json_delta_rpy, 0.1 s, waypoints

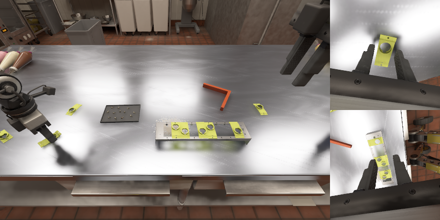R 377 -256 283, 0 0 -100, -100 -1 0, 31. L 413 398 23, 0 0 -100, -59 -81 0, 39. Base. Head 0 45. Camera 121 0 436, 71 0 -71, 0 -100 0

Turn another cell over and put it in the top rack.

{"right": {"position": {"x": 0.3, "y": -0.3, "z": -0.3}, "rotation": {"roll": -0.3, "pitch": -0.1, "yaw": -0.1}}, "left": {"position": {"x": 0.2, "y": -0.2, "z": -11.4}, "rotation": {"roll": 0.0, "pitch": -0.1, "yaw": -0.6}}, "head": {"pan": -0.2, "tilt": -0.7}}
